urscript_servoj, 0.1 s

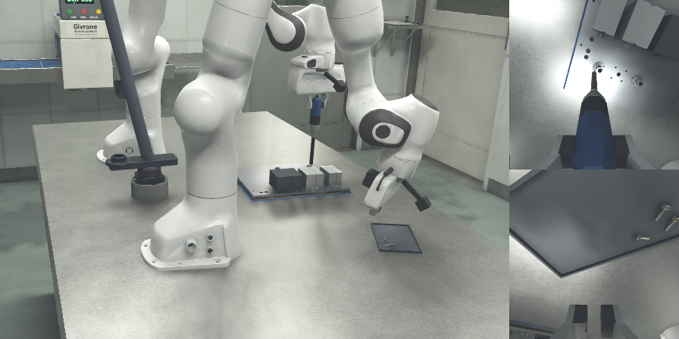R joints -33 16 24 146 6 33 -145, 460 -399 63, -21 21 -96, -77 -64 3, 11. L joints 39 10 -3 124 5 46 -43, 509 27 222, -3 -5 -100, -97 -25 4, 30. Camera -304 -1487 591, 36 88 -32, 93 -37 3
servoj([-0.5846, 0.2820, 0.4144, 2.5474, 0.1006, 0.5808, -2.5252]) # right
rq_move(220) # right
servoj([0.6785, 0.1664, -0.0543, 2.1602, 0.0902, 0.8114, -0.7495]) # left
rq_move(158) # left

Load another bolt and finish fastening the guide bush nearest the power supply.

servoj([-0.6211, 0.2822, 0.4193, 2.5852, -0.0183, 0.4739, -2.7844]) # right
servoj([0.6785, 0.1645, -0.0541, 2.1602, 0.0904, 0.8130, -0.7498]) # left
rq_move(255) # left
